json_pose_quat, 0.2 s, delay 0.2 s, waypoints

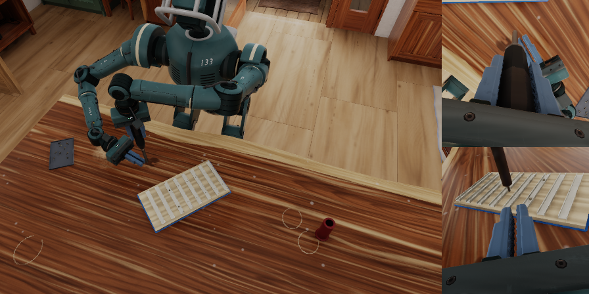R 429 -108 81, 17 97 -17, 99 -17 1, 5. L 434 -75 263, 1 1 -100, 58 -82 0, 28. Base. Camera 978 407 1072, -57 -20 -80, -32 95 -1
{"right": {"position": [0.429, -0.108, 0.081], "rotation": [0.413, -0.583, -0.495, -0.493], "gripper": 0.005}, "left": {"position": [0.434, -0.075, 0.263], "rotation": [0.003, -0.953, -0.304, -0.006], "gripper": 0.028}, "base": [0.000, 0.000, 0.000]}

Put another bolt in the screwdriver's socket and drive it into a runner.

{"right": {"rotation": [0.413, -0.584, -0.495, -0.493], "gripper": 0.008}, "left": {"position": [0.440, -0.031, 0.243], "rotation": [0.001, -1.000, -0.019, -0.002], "gripper": 0.000}}
